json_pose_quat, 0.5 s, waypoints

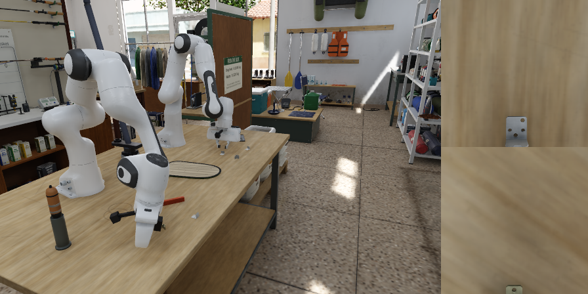R 544 -579 18, -22 -14 -97, -55 83 0, 26. L 435 299 49, 1 -26 -97, -100 -4 1, 34. Camera 1134 -1221 605, -40 86 -32, 91 42 -2
{"right": {"position": [0.544, -0.579, 0.018], "rotation": [0.124, 0.285, -0.950, 0.036], "gripper": 0.026}, "left": {"position": [0.435, 0.299, 0.049], "rotation": [0.093, 0.717, -0.685, 0.093], "gripper": 0.034}}

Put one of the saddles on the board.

{"right": {"rotation": [0.124, 0.286, -0.950, 0.037], "gripper": 0.020}}
